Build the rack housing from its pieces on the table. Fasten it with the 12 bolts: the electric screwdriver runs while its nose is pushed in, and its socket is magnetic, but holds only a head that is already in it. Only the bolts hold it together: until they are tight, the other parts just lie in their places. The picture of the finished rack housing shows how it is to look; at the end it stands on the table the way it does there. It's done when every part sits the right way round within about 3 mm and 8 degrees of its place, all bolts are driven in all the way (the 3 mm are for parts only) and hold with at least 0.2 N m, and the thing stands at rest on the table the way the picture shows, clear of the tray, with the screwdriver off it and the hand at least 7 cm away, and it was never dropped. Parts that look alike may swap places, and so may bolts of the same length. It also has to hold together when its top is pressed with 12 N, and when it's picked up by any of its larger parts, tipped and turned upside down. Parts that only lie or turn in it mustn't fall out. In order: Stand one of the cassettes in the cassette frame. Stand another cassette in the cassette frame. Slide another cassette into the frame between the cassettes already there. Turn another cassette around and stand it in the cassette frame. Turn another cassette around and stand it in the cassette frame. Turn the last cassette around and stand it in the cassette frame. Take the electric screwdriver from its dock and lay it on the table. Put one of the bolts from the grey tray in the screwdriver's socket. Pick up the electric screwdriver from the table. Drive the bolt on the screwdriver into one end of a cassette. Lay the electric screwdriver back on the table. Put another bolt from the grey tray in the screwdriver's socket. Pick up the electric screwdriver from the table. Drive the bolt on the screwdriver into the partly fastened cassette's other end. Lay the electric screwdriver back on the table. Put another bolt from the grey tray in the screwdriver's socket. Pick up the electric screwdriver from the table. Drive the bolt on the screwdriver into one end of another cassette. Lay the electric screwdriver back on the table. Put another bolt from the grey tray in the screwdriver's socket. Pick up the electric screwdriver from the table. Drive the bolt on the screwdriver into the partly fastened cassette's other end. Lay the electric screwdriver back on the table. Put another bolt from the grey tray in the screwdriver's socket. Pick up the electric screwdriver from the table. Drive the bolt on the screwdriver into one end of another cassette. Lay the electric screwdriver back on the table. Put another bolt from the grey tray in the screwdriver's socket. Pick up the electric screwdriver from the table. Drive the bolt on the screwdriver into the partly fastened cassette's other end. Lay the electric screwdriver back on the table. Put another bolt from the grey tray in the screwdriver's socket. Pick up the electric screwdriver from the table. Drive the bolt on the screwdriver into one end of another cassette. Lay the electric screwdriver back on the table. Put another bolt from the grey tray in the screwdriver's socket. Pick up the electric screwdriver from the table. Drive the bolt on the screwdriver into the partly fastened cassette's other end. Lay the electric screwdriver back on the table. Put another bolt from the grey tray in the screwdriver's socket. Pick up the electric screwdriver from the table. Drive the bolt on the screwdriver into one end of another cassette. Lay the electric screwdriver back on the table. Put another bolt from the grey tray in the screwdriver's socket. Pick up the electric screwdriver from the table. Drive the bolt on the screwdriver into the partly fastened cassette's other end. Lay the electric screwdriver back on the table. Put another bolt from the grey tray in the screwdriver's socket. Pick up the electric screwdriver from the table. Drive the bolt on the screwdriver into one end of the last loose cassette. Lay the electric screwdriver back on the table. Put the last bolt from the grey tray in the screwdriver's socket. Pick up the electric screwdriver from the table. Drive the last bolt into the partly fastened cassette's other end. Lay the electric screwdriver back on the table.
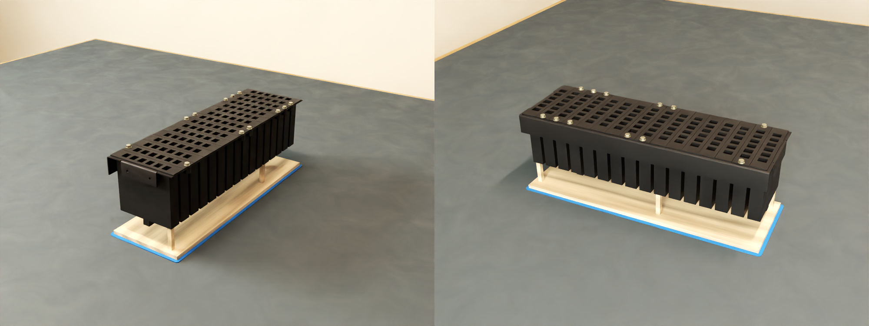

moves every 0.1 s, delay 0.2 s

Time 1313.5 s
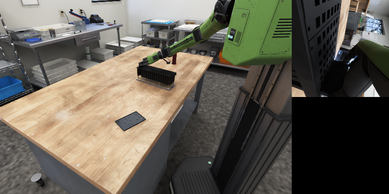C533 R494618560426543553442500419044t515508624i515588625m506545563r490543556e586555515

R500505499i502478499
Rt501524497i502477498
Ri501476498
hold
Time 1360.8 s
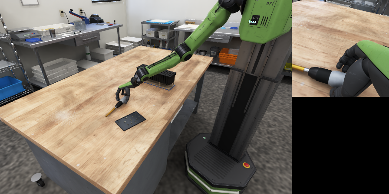C533 R460646469479591465414500551046t515516625i523577626m506577626r490541566e558576497

R500483500501501501500
R500480500501502501500
R501478500501502501500
R501482500
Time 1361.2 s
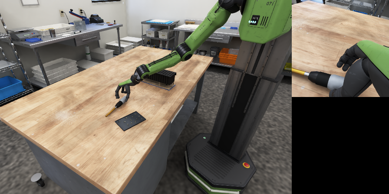C533 R460641469478591466415499552052t515514625i523580626m506581626r490541566e559576500

hold
R500499499
hold
hold
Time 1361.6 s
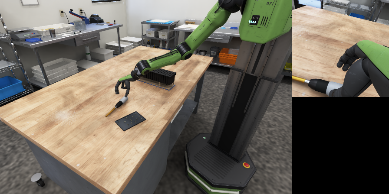C533 R461634470477592467416497553052t515514625i523580626m506581626r490541566e560576503

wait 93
Rt500499500
Rt500496501i499505501m499493497
Rt500487501i496514501m499477485
Rt500480499i494521499m499467467
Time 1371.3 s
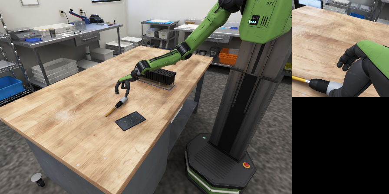C533 R460634470477592467415497553052t515513625i523581626m506580626r490541566e559576503

Rt500480497i494519497m500474459
Rt500486497i495511497m501486470
Rm501496483
Rm501499492
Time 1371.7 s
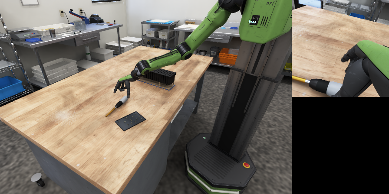C533 R460634470477592467415497553068t515492624i517604625m505545586r490541566e559576503

hold
hold
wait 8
R500496500
R500489500e500492502
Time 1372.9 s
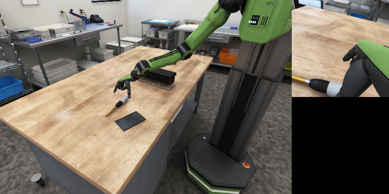C533 R460634470477592467415497553072t515488623i515606624m506544575r490541566e559576503

R500481500e500482501
R500475500e500475500
R501473500500500500500e500473500
R501475501e500474500
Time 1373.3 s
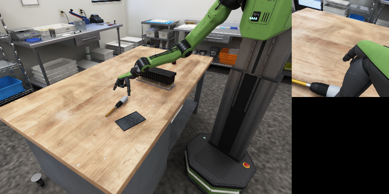C533 R460628469476592467416497553072t515488623i515606624m506544575r490541566e560572503

R500481501e500478499
R500489500
hold
hold
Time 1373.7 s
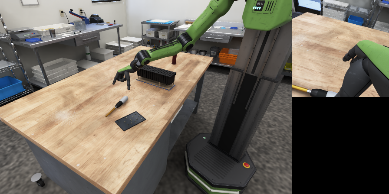C533 R460618470476592467416497554072t515488623i515606624m506544575r490541566e560562503

hold
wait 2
B500500501
R499499496 B500500509
R499499485499497499500 B500500525
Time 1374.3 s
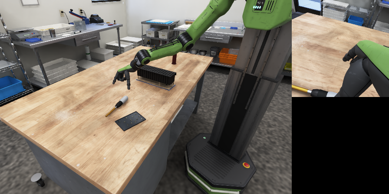C533 R461618470476592468416497554072t515488623i515606624m506544575r490541566e560562503

R500499470499494499500 B500500542
R502499460499493499500 B500500556
R503498461499493499500 B500500564
R505499470499494499500 B500500567
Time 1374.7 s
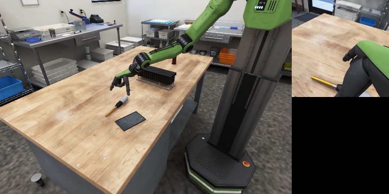C533 R461618445482591463409498541072t515488623i515606624m506544575r490541566e557562493

R505500483500496499500 B500500564
R502499497500499500500 B500500556
R497500511500502500500 B500500543
R492501523500505501500 B500500528
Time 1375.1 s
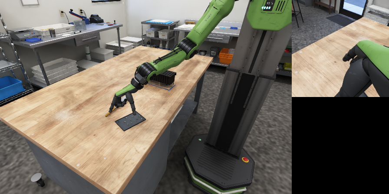C533 R472618398494591460401500515072t515488623i515606624m506544575r490541566e554562467

R488501533500507501500 B501500511
R486500538500507501500 B508500501
R488501532501506501500 B519500498
R492502518501504501500 B532500499
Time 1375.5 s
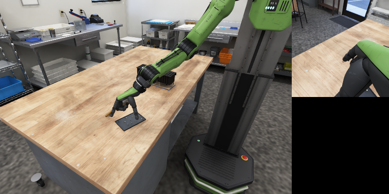C533 R473618397492591460401498516072t515488623i515606624m506544575r490541566e552562464

R495503504 B544500500
R498502498 B553500501
B559500501
R500500500500500500500 B563500501
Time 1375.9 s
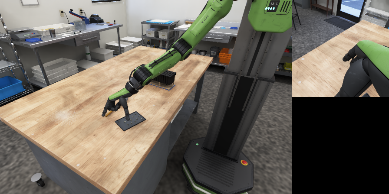C533 R462618391489591461402497521072t515488623i515606624m506544575r490541566e545562460

R500500501 B563500500
B560500500
B556500500
B548500501
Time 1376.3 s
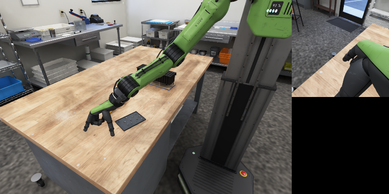C533 R448618368489591461402497521072t515488623i515606624m506544575r490541566e532562437

B538500501
B525500500
B512500500
hold
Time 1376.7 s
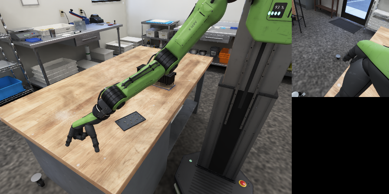C533 R439618350489592461402497521072t515488623i515606624m506544575r490541566e521562418

hold
hold
hold
hold
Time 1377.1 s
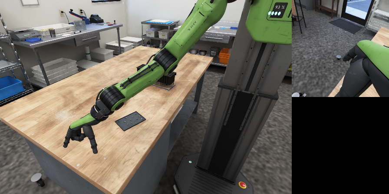C533 R438618350489591461402497521072t515488623i515606624m506544575r490541566e519562416

hold
hold
hold
hold
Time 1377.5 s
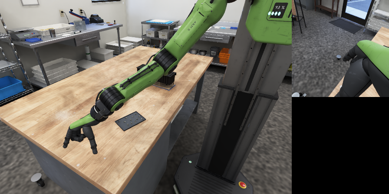C533 R438618350489591461402497521072t515488623i515606624m506544575r490541566e519562416

hold
hold
hold
hold
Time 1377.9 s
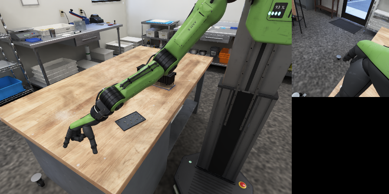C533 R438618350489591461402497521072t515488623i515606624m506544575r490541566e519562416

hold
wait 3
Rt500504502i500498501
R501500508501498502500t500516502i500490502
R502501519504496504500t500517500i500489502
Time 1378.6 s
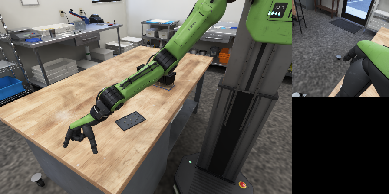C533 R438618350489591461402497521072t515488623i515606624m506544575r490541566e519562416

R505506533506493506500t500512501i500488500
R508512542507489507500i500489493
R511517546507487506500t501500499i500489489
R512518544507487505500t500498497i501489483
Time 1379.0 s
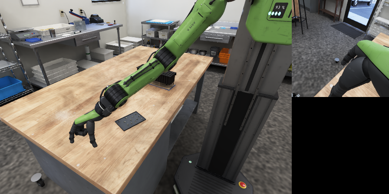C533 R440620360486593466401490512047t514505627i515591625m506544575r490541566e520562424

R513518542508487504500t500503494i501490489
R515517541508486503500t500508487i501490494
R517517541507486503500t501511484i501490499
R518517541507485502500t501510487i502487500
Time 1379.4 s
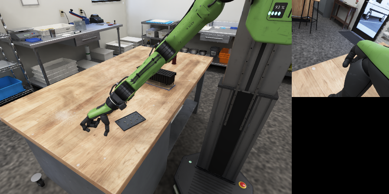C533 R445627379485596474402482491038t515507622i516576608m506544575r490541566e523559443

R520515542507485501500t501510493i501490500
R522513543507484501500t501509498
R524511543507484500500t501511499
R525510543506484499500
